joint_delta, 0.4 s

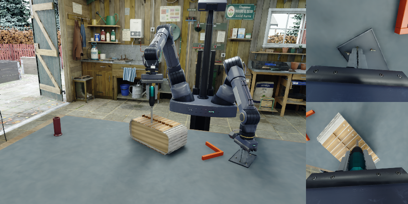R joints -12 26 -21 86 -7 59 -26, 529 -279 278, 15 6 -99, 35 -94 0, 31. L joints -19 74 -44 68 30 49 100, 592 202 15, -1 0 -100, -89 -46 1, 2. Torso joints 532. Base. Camera 1608 -47 567, -94 -20 -28, -21 98 3

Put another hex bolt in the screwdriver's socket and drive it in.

R500500500497499505500469 L498497498501498504501498
